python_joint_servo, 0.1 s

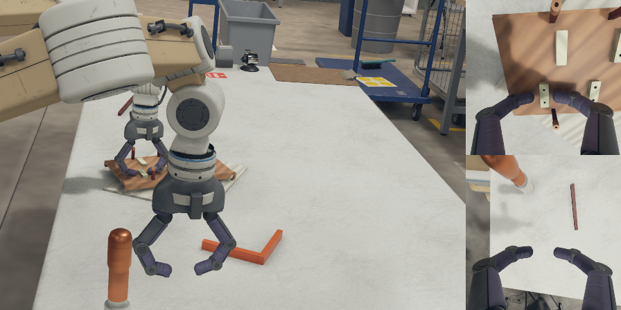R joints 130 40 -121 114 -73 24 159, 365 -295 222, 0 0 -100, 100 3 0, 30, tips 0 -24 130, 0 23 131. L joints 94 46 -125 62 -60 16 -58, 438 486 27, 0 0 -100, 98 21 0, 27, tips 0 22 130, 0 -21 130. Torso joints 474. Base. Camera 156 -1154 739, 27 89 -36, 96 -26 9
right.servo_j([2.264, 0.690, -2.117, 1.993, -1.282, 0.412, 2.767])
right.gripper.move(0.030)
right.move_thumb(0.000, -0.024, 0.130)
right.move_index(0.000, 0.023, 0.131)
left.servo_j([1.633, 0.803, -2.179, 1.080, -1.046, 0.284, -1.009])
left.gripper.move(0.027)
left.move_thumb(0.000, 0.022, 0.130)
left.move_index(0.000, -0.021, 0.130)
torso.move(0.474)
base.move(0.000, 0.000, 0.000)

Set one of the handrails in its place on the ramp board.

right.servo_j([2.264, 0.692, -2.117, 1.994, -1.281, 0.412, 2.767])
right.move_index(0.000, 0.022, 0.131)
left.servo_j([1.656, 0.812, -2.177, 1.096, -1.067, 0.283, -1.009])
left.gripper.move(0.029)
left.move_thumb(0.000, 0.023, 0.130)
left.move_index(0.000, -0.022, 0.130)
